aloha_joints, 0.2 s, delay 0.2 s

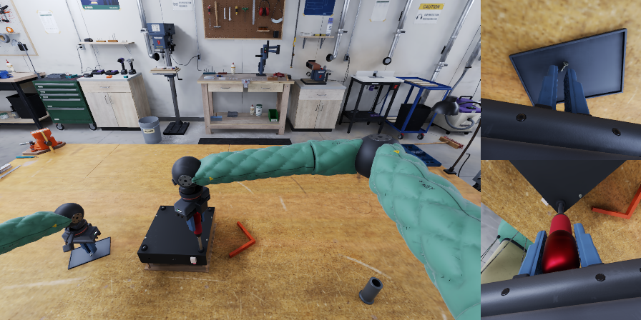R joints 85 15 -97 108 -97 84 33, 619 153 1027, -1 0 -100, 87 -50 0, 35. L joints 47 72 -72 91 -104 66 -159, 673 629 791, 0 0 -100, -2 100 0, 11. Torso joints 797. Camera 152 7 1577, 84 0 -54, 1 -100 0
[0.813, 1.252, -1.263, 1.583, -1.817, 1.153, -2.774, 0.10, 1.487, 0.265, -1.685, 1.879, -1.692, 1.467, 0.576, 0.31, 0.797]

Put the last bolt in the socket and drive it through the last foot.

[0.807, 1.240, -1.265, 1.563, -1.819, 1.143, -2.783, 0.10, 1.491, 0.267, -1.681, 1.882, -1.689, 1.469, 0.577, 0.22, 0.797]
